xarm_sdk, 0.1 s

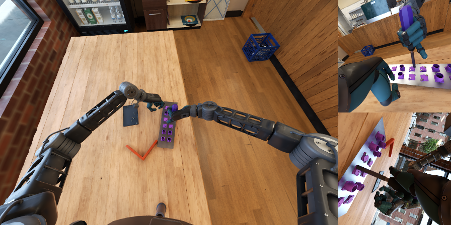R 508 52 129, 59 75 -30, -79 62 0, 0, tips 66 95 79, 21 30 72, 5 27 64, -12 29 63. L 521 117 60, -22 -13 -97, -53 85 0, 3, tips 18 -34 106, 18 -60 108, 7 -43 74, -10 -40 66. Base. Head 7 66. Camera 220 7 705, 41 5 -91, 12 -99 0
right.set_servo_cartesian([508.0, 52.0, 129.0, -179.1, 72.4, -127.1])
right.set_gripper_position(0)
right.move_thumb(66.0, 95.2, 78.7)
right.move_index(21.0, 29.9, 71.9)
right.move_middle(4.7, 27.1, 64.1)
right.move_ring(-11.7, 29.4, 63.0)
left.set_servo_cartesian([521.4, 117.1, 60.2, 180.0, -14.8, -148.2])
left.set_gripper_position(26)
left.move_thumb(17.7, -33.7, 106.3)
left.move_index(18.1, -60.1, 107.5)
left.move_middle(6.7, -43.3, 73.9)
left.move_ring(-10.1, -40.0, 66.1)
base.move(0.0, 0.0, 0.0)
head.move(7.0, 65.6)

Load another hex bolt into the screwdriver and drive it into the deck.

right.set_servo_cartesian([507.2, 51.8, 126.3, -178.7, 73.0, -126.8])
right.move_thumb(64.4, 95.7, 79.4)
right.move_index(21.2, 30.0, 67.2)
right.move_middle(4.9, 30.1, 60.4)
right.move_ring(-11.6, 32.1, 58.9)
left.set_servo_cartesian([521.0, 117.3, 60.1, 179.9, -14.9, -148.2])
left.move_thumb(17.8, -34.1, 106.7)
left.move_index(18.4, -59.9, 107.7)
left.move_middle(6.6, -43.3, 73.8)
left.move_ring(-10.1, -40.7, 65.8)
base.move(0.0, -0.1, 0.0)
